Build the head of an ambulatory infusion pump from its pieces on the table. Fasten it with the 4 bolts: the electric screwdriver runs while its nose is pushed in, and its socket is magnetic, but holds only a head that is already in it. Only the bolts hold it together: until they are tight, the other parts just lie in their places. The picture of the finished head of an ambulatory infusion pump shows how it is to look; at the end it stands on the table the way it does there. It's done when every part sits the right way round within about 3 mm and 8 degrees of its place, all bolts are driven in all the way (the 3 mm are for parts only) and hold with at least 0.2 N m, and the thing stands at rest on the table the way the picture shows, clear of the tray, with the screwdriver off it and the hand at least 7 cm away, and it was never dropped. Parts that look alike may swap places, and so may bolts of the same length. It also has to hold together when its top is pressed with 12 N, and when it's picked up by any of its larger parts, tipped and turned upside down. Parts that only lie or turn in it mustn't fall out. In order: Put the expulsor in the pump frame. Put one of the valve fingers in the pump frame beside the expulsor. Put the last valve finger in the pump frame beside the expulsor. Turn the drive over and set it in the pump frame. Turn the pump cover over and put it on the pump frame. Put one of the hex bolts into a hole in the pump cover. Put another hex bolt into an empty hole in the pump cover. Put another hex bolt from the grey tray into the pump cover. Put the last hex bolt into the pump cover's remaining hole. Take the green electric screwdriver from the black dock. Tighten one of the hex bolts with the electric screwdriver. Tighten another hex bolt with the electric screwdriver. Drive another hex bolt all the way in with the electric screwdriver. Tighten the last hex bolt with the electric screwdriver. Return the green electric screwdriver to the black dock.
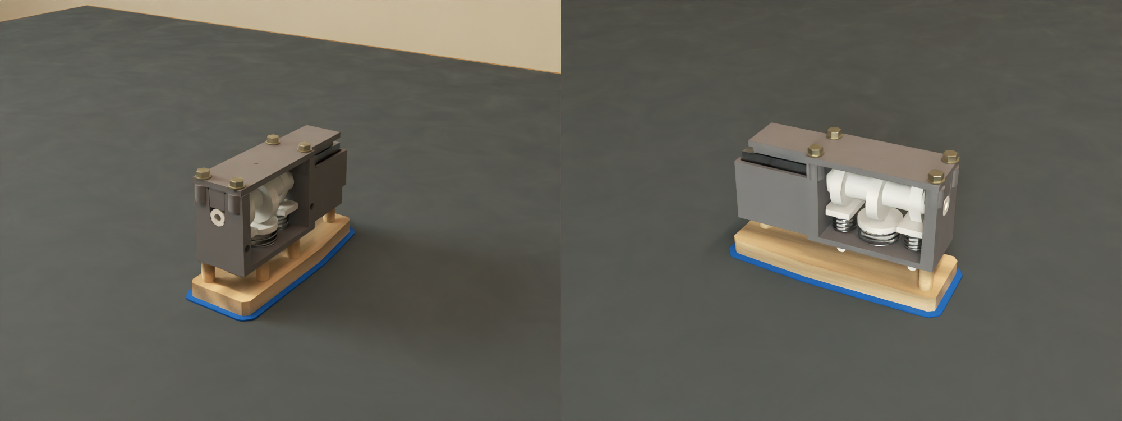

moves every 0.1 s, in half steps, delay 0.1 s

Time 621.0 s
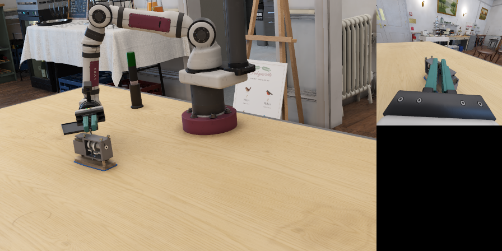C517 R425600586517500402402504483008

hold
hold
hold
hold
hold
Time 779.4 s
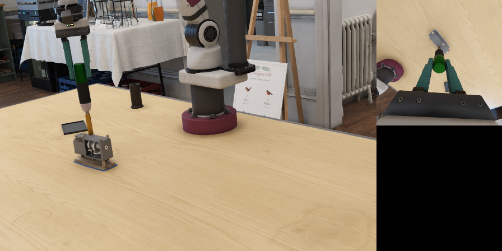C517 R424565588501600500400501495031

hold
hold
hold
hold
hold
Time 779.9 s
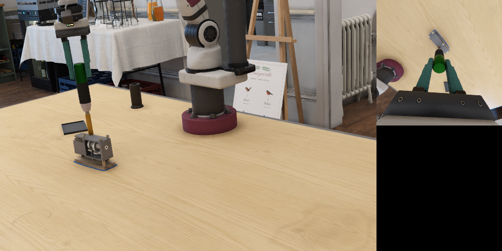C517 R424565588501600500400501495031

hold
hold
hold
hold
hold
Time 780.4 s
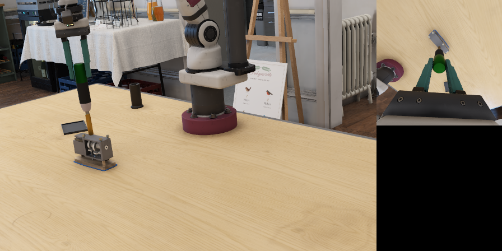C517 R424565588501600500400501495031

hold
hold
hold
hold
hold
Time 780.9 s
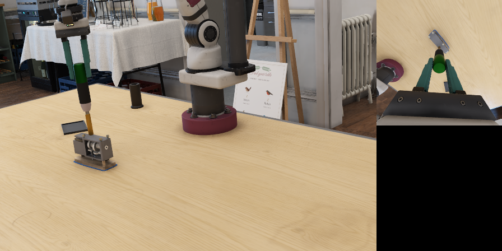C517 R424565588501600500400501495031

hold
hold
hold
hold
hold
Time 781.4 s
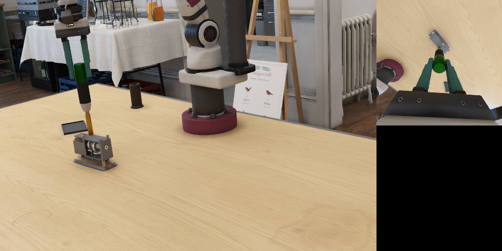C517 R424565588501600500400501495031

hold
hold
hold
hold
hold
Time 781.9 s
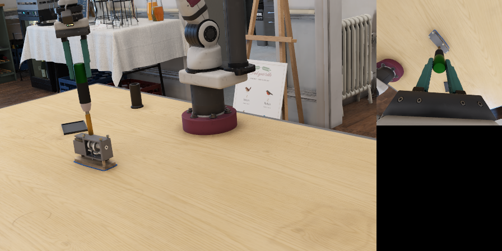C517 R424565588501600500400501495031

hold
hold
hold
hold
hold
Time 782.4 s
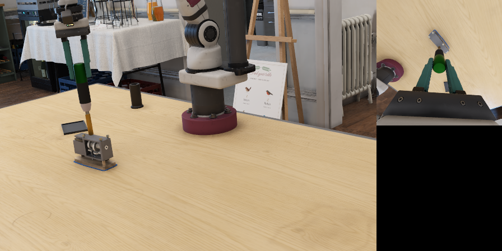C517 R424565588501600500400501495031

hold
hold
hold
hold
hold
